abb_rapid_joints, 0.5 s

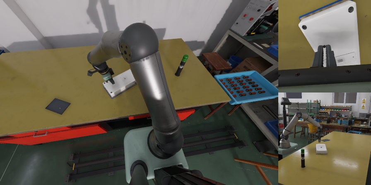R joints -26 29 13 98 -20 60 -55, 481 261 108, 5 -20 -98, 97 23 0, 6. Torso joints 405. Base. Camera 2 139 644, 55 -9 -83, -16 -99 0
MoveAbsJ [-25.6,29.0,13.0,98.1,-19.8,59.5,-55.3], vmax, fine, tool0;
g_MoveTo 6.0;
Set_torso [404.7];
Set_base [0.0,0.0,0.0];

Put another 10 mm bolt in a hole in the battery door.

MoveAbsJ [-9.7,23.3,10.6,105.6,-3.9,50.4,-54.4], vmax, fine, tool0;
g_MoveTo 0.0;
